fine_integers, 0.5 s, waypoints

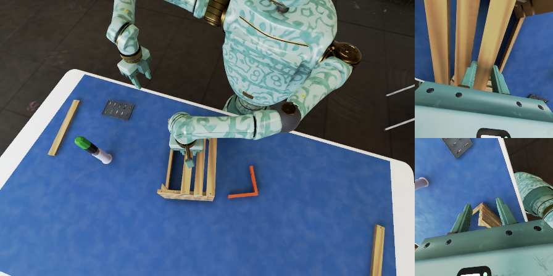R 449 -347 287, 0 0 -100, -100 0 0, 51. L 570 -51 196, 0 0 -100, 49 -87 0, 30. Base. Camera 750 132 910, -34 -20 -92, -54 84 2
44885,-34750,28694,-22200,22169,26,5116,56958,-5134,19560,-30369,-8003,29,3016,0,0,0

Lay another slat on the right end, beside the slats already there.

44855,-34750,28711,-22199,22169,26,5116,56913,-5199,18416,-30331,-8135,38,2036,10,2,0
